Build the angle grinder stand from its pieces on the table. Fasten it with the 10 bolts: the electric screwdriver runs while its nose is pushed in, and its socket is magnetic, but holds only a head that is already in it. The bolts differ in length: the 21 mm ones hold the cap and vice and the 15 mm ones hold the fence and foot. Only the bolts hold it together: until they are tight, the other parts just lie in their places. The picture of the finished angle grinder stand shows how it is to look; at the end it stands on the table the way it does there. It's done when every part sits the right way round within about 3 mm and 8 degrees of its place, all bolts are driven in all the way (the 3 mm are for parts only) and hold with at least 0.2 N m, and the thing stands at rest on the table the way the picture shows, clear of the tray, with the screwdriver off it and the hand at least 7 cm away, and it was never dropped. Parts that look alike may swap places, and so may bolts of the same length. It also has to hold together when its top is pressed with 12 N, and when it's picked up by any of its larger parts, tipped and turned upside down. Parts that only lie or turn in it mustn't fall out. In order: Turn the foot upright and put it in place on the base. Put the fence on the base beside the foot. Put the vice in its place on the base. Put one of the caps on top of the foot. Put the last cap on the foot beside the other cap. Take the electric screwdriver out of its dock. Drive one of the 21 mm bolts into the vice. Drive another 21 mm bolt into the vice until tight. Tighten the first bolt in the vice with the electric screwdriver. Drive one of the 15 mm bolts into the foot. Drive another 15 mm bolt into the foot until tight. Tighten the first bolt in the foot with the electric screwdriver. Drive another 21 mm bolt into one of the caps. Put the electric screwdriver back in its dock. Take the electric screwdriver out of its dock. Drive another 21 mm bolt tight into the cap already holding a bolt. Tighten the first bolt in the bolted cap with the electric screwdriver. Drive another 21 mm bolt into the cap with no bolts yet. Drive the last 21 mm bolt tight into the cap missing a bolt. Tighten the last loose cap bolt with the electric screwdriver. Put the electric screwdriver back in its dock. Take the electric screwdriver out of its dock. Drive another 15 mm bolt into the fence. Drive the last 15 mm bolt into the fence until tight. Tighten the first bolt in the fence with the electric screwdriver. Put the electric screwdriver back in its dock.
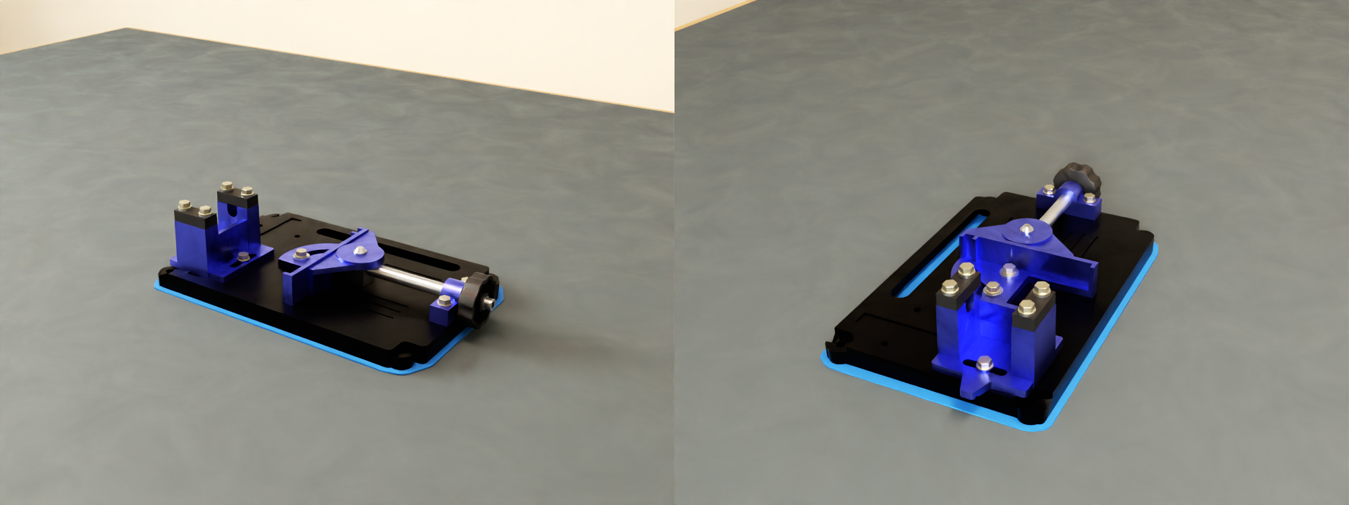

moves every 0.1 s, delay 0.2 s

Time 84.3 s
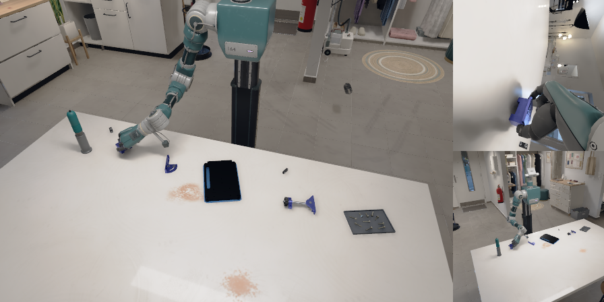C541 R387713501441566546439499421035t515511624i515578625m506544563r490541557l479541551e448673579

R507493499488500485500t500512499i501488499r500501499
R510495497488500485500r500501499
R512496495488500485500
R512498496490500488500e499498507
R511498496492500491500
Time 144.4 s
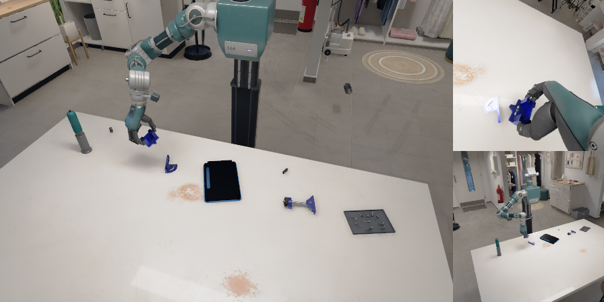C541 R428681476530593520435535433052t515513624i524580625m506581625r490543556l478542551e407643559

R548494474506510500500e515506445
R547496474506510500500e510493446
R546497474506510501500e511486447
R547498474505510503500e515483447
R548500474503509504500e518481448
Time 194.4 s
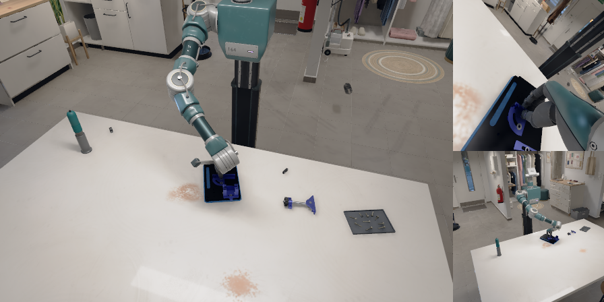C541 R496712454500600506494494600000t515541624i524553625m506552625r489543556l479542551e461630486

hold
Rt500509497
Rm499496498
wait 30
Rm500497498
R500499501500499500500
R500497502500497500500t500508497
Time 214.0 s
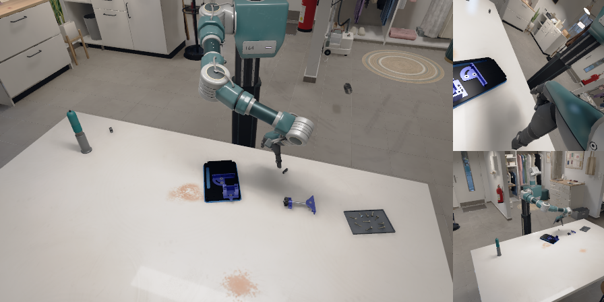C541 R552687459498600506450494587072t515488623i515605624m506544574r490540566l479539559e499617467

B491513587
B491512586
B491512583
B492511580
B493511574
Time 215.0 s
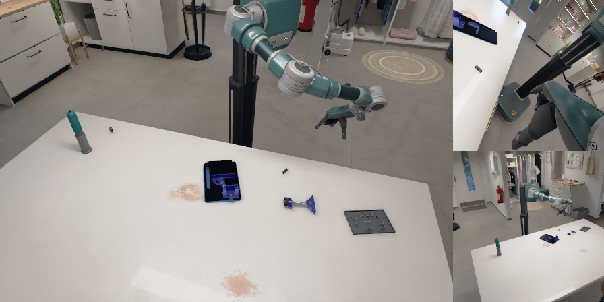C541 R614687497495600504413494549072t515488623i515605624m506544574r490540566l479539559e564617477

B497503527
B498502516
R499499501500499500500
hold
hold
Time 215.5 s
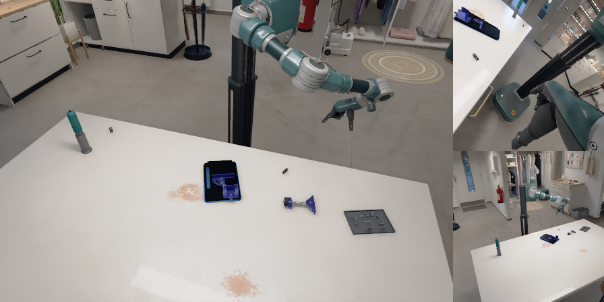C541 R621687505495600503409494541072t515488623i515605624m506544574r490540566l479539559e573617481

hold
hold
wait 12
R497500498500499499500
R491501492499497497500
R485501483498494494500
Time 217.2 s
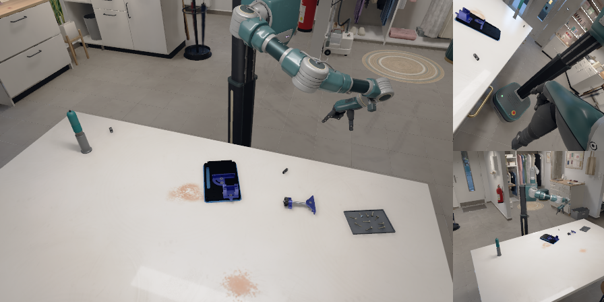C541 R621687505495600503409494540072t515488623i515605624m506544574r490540566l479539559e573617481

R480501475497491492500
R476500468496489491500
R472500464496487491500
R471499462495485491500t500505501i500495501
R471500462495483492500t500510501i500490501
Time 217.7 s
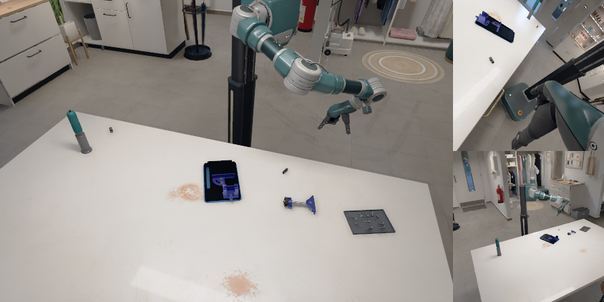C541 R612688493507600499404507527072t515488623i515605624m506544574r490540566l479539559e559613470

R473500464495482493500t500513501i500488501
R474499466495482494500t500513500i500491499
R474499467495482495500t500508500i500494500
R475499467495482496500t500506500i500495500m500500499
R476500468496482498500t500511500i500489500m500500497r500500497l500500498
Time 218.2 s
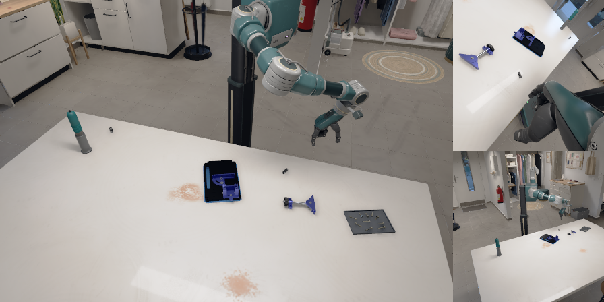C541 R599688474521598495402521496049t515503624i515590625m506544574r490540566l479539559e539607461

R477500469496481499500t500511500i500489500m500500497l501500497
R477500469496481499500t501511500i501490500m500500497r500500497
R478501470495481500500t500495500i500505500m500500503r500500502l500500502
R478501471496481500500r500500502
R480500472496481501500r500500502l500500502
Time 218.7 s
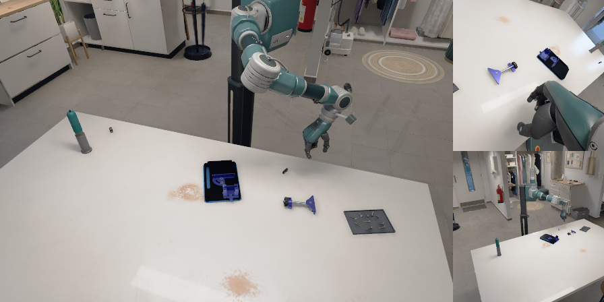C541 R587688457526597497410523464028t515517624i516577626m506544571r490540563l479539556e523602458

R480500473496481502500r500500502l500500501e476491499
R481502474496481503500
R482502475497482503500
R483501476497482504500
R484503477497481504500
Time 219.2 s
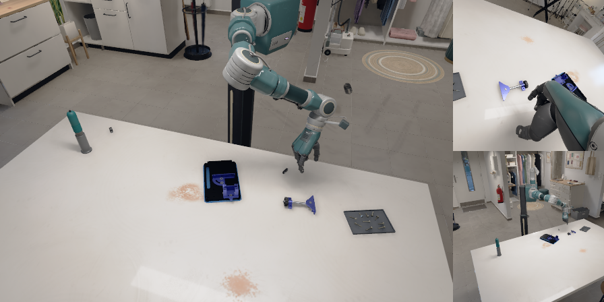C541 R576689443523597499427517434041t515508624i515585625m506544574r490540566l479539559e511599458

R485504478496481504500
R486505479497482505500e487496502
R487505481497482505500
R488506482497482506500
R488509484497482506500
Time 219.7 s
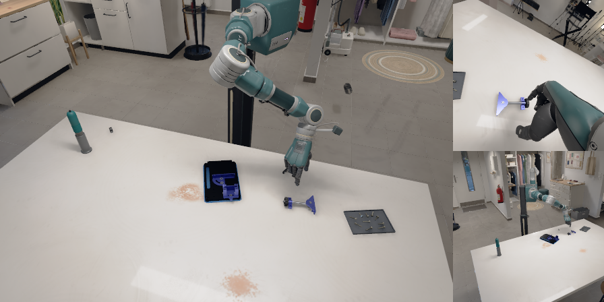C541 R568691431515599501451509414041t515508624i515585625m506544574r490540566l479539559e503597459

R490510486498482506500
R491512488498482506500e493507502
R494515492498483506500
R497518496498487505500
R500519499498491503500
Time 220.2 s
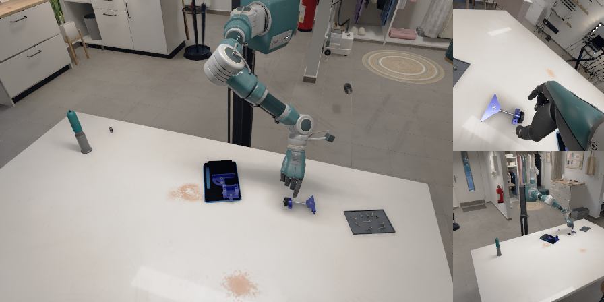C541 R563697423504600501480502402041t515508624i515585625m506544574r490540566l479539559e500599460

R500517500
R500512501
R500506502
R501501502500500500500
hold
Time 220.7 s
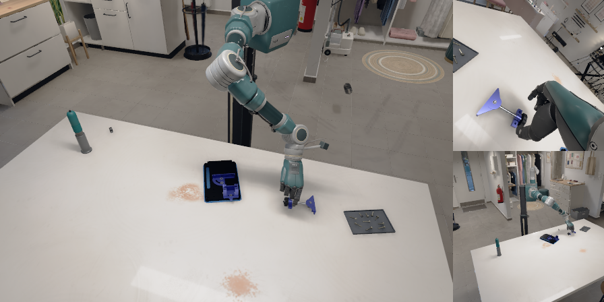C541 R562705422500600499491499400041t515508624i515585625m506544574r490540566l479539559e503602459

hold
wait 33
R500503503500501500500
R499507506
R500510508500502500500
R500511508
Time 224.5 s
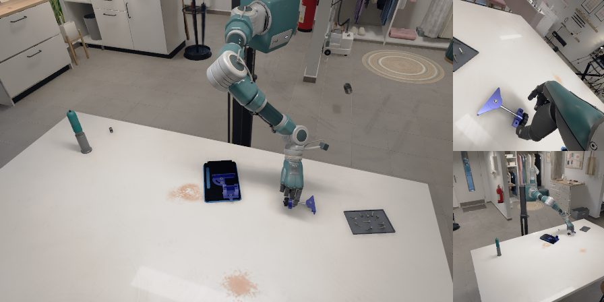C541 R562706422500600500490500401041t515508624i515585625m506544574r490540566l479539559e503603459

R501514506
R500516503
R500515502
R500510501
R500506501
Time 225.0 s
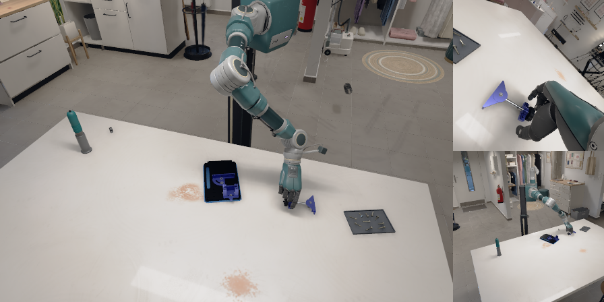C541 R562713424500600500489500401041t515508624i515585625m506544574r490540566l479539559e506607459

R500503501
R500502501
hold
hold
hold
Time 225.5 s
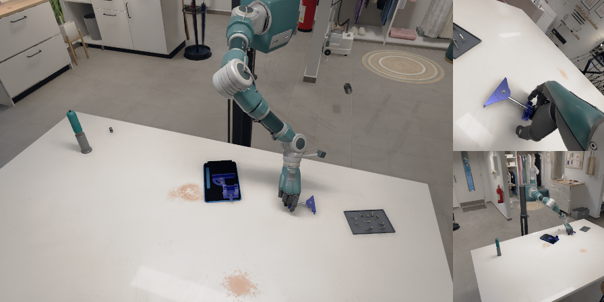C541 R562716424500600500489500401041t515508624i515585625m506544574r490540566l479539559e507609460

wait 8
Rt500502500i500499500
Rt500506500i500495500
hold
Ri500495500
Rt500503500i500495500
Rt500503500i500499500
Rt500503500i500501500
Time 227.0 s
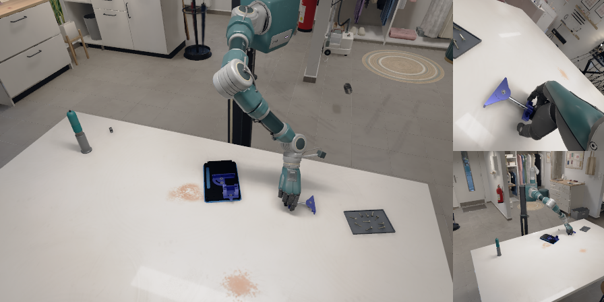C541 R562716424500600500489500401032t515514624i515579626m506544574r490540566l479539559e507609460

Rt500504500
Rt500504500
Rt500504500
Rt500504500
Rt500504500
Rt501500500
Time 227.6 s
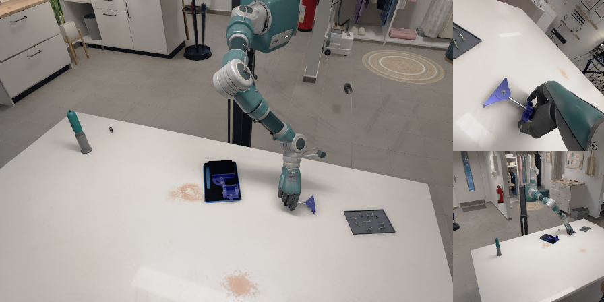C541 R562716424500600500489500401026t515521624i515580626m506544574r490540566l479539559e507609460

Rt501506499i501492499m500500499r500501499
Rt502521494i502476495m500500497r500500497l500500498
Rt503535487i504464489
Rt504538485i505462487m500500497r500500497l501500497
Rt504539484i505461486m500500497r500500497
Ri507461486m500500497r500500497l501501498
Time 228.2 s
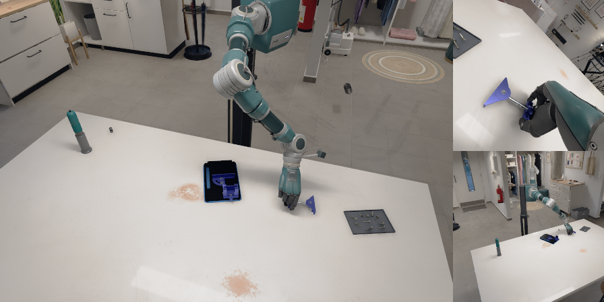C541 R562716424500600500489500401021t515524624i514577625m506544571r490540563l479539557e507609460

Rm500500497r500500497l500500498
Rm500500497r500500497l500500498
Rt506538484m500500497l500500498
Rm500500497r500501497l500501498
Rm500500497l500501498
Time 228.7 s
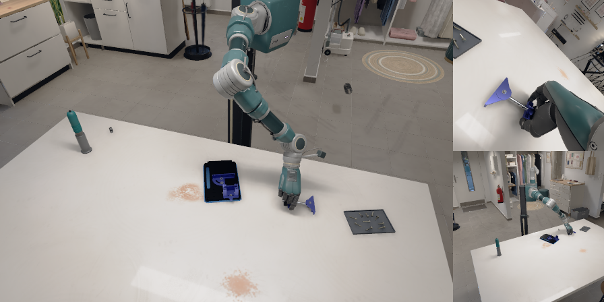C541 R562716424500600500489500401021t515524624i513577625m506544566r490540559l479540554e507609460

Rt504538484m500501498
Rm500501498r500501499l500501499
hold
Rt503538484r499502499l500501499
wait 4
Ri507460486
hold
hold
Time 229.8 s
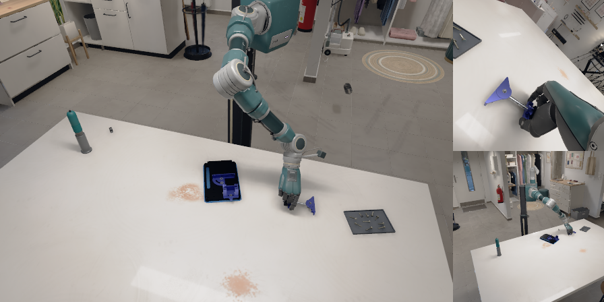C541 R562716424500600500489500401022t516524624i514577625m506545563r490543556l478542551e507609460

Rt502538484
hold
hold
hold
Rt505537485
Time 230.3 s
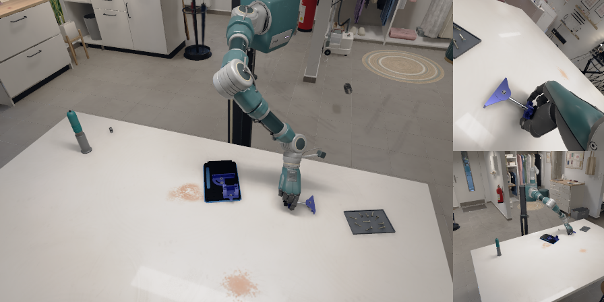C541 R562716424500600500488500401021t513525624i515577625m506545562r490543556l478542551e507609460

hold
hold
hold
hold
hold
Rt506538484
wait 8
Rt506538484
hold
R501495501i505460486
R503489501
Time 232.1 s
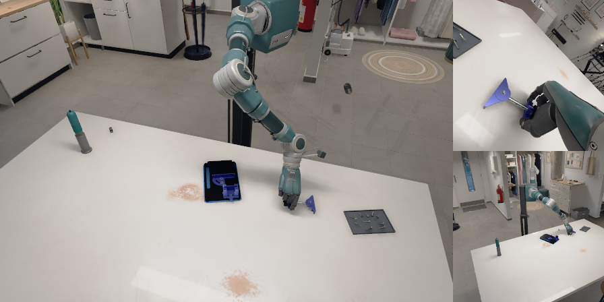C541 R562716424500600500489500401022t514524624i515577625m506545563r490543556l478542551e507609460

R506482500
R509477500
R512470500
R513462500t507538484
R511458501499504500500
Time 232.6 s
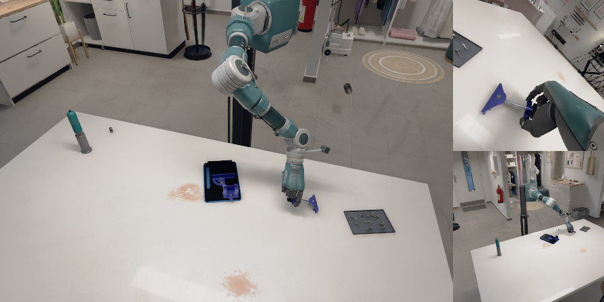C541 R566707424500600500488500401021t514525624i519577625m506545562r490543556l478542551e506604459

R506459504499510500500
R497465509498515500500
R486471514498517500500
R476477519498519500500t506538484
R470479522498520500500
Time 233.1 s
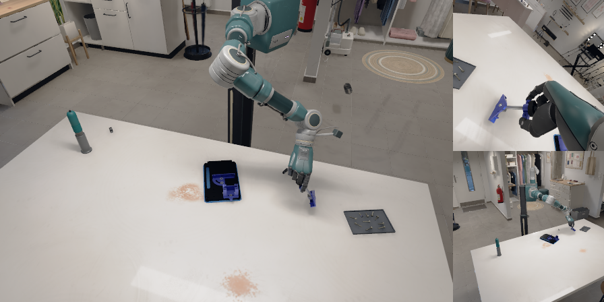C541 R566689426500600497471497404021t516524624i519577625m506545562r490543556l478542551e503597459

R466480524498520499500
R462482525498520499500e474494507
R459485526498520500500t507538484
R458487527499520500500
R456490528499519499500t506538484
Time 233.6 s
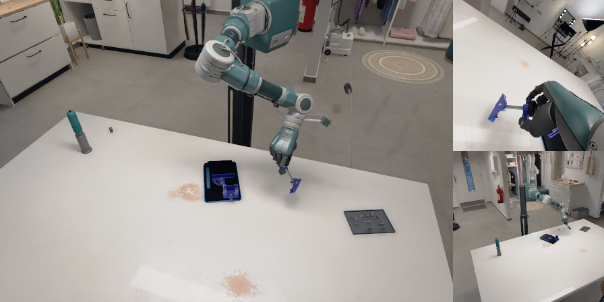C541 R549679437500600493440495420022t517524624i519577625m506545562r490543556l478542551e491595462

R454491529499519499500
R453492530499519499500
R454493530500519499500
R455495529500519499500
R455496528500519499500
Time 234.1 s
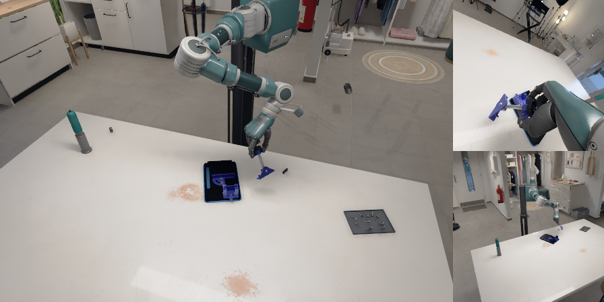C541 R526675451500600492417495444022t519524624i518577625m506545562r490543556l478542551e472596471

R456498527500519499500t503538484
R457502527501519499500
R461506525501518499500
R466510521501517499500
R474514516501514499500
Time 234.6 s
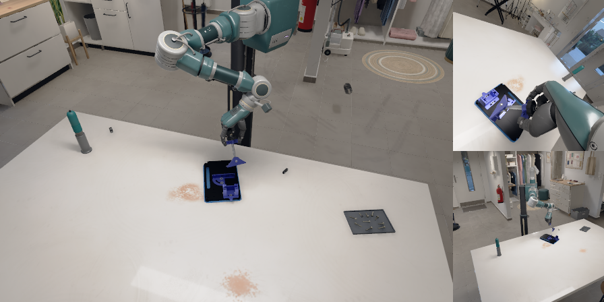C541 R504675464500600492404498474022t519524624i518577625m506545562r490543556l478542551e455596486

R483517510501512499500
R491518506501508500500
R497516503501504500500
R500512502500501500500
hold
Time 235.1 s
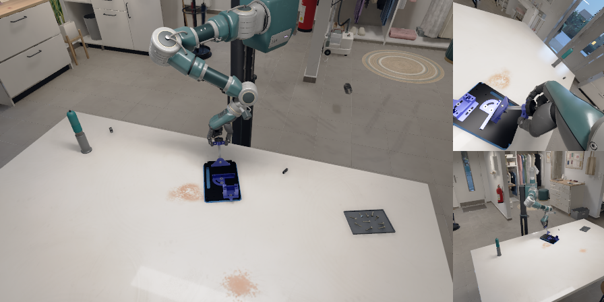C541 R495684469500600494400500491022t519524624i518577625m506545562r490543556l478542551e453596489

hold
hold
hold
hold
hold
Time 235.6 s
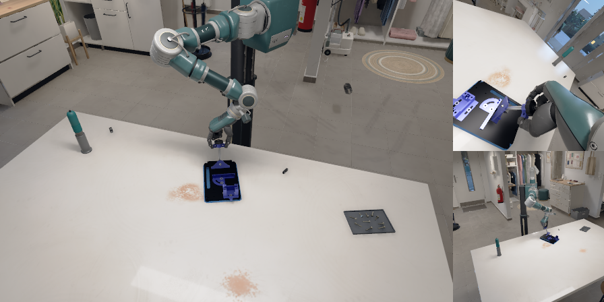C541 R495685469500600494400500491022t519524624i518577625m506545562r490543556l478542551e453596488

hold
hold
hold
hold
hold
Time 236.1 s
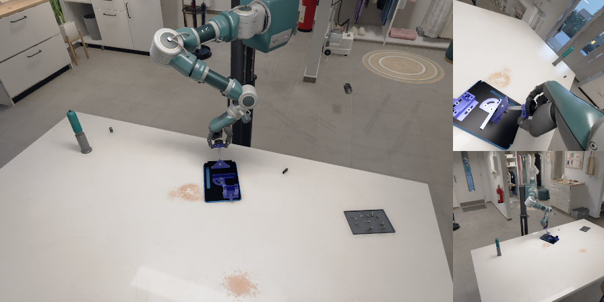C541 R495685469500600494400500491022t519524624i518577625m506545562r490543556l478542551e453596488

hold
hold
hold
hold
hold
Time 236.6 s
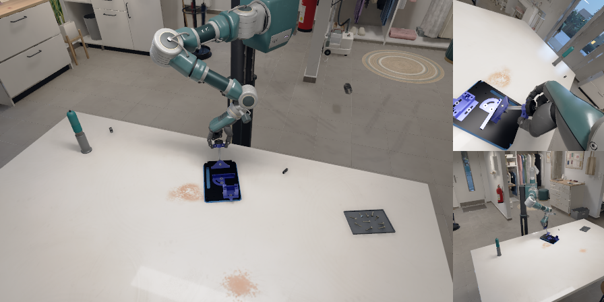C541 R495685469500600494400500491022t519524624i518577625m506545562r490543556l478542551e453596488

hold
hold
Rt503538484
hold
hold
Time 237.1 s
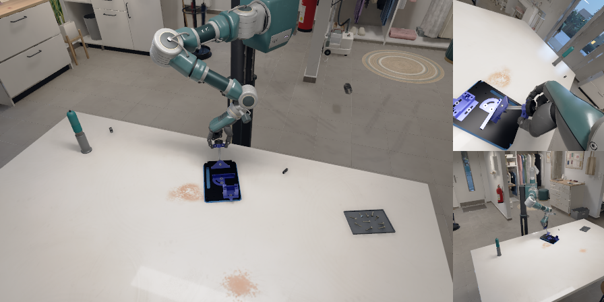C541 R495685469500600494400500491022t519524624i518577625m506545562r490543556l478542551e453596488

hold
hold
hold
hold
hold
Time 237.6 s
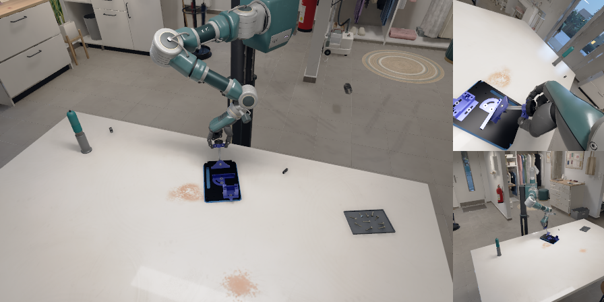C541 R495685469500600494400500491022t518524624i518577625m506545562r490543556l478542551e453596488

hold
hold
hold
hold
hold
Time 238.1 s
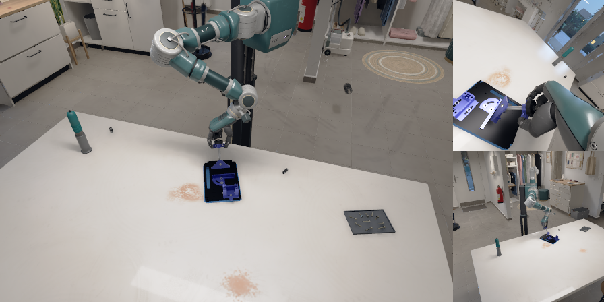C541 R495685469500600494400500491022t518524624i518577625m506545562r490543556l478542551e453596488

hold
hold
hold
hold
hold
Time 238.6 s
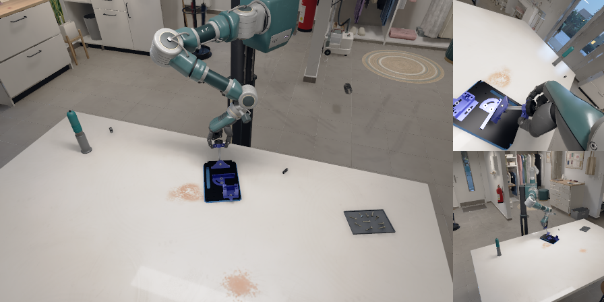C541 R495685469500600494400500491022t518524624i518577625m506545562r490543556l478542551e453596488

hold
R501500504
R501502508
R502503510
R502503510
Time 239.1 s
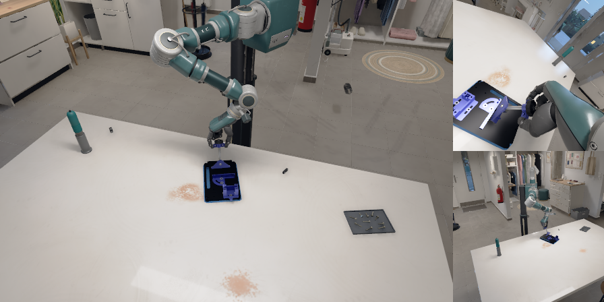C541 R496686470500600494400500491022t518524624i518577625m506545562r490543556l478542551e454596488

R502507507
R501513504
R500515501
R500513501
R501509501
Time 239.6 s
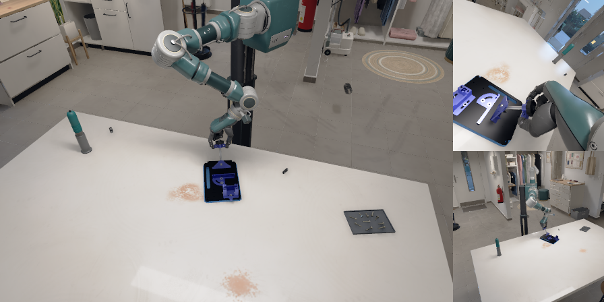C541 R496691473500600494400500491022t518524624i518577625m506545562r490543556l478542551e456597484

R501506502
R500506508
R500509517
R499511523
R498512523
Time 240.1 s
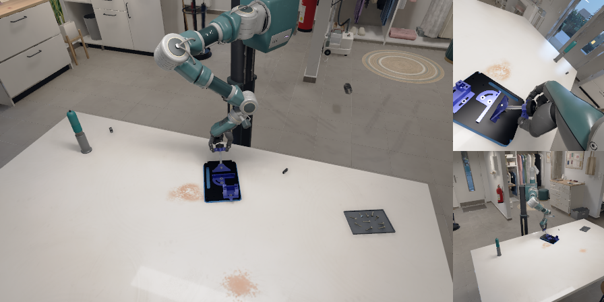C541 R496696476500600494400500491022t518524624i518577625m506545562r490543556l478542551e459598482

R498513521
R498514518
R499515512e506508496
R500515506
R501515500
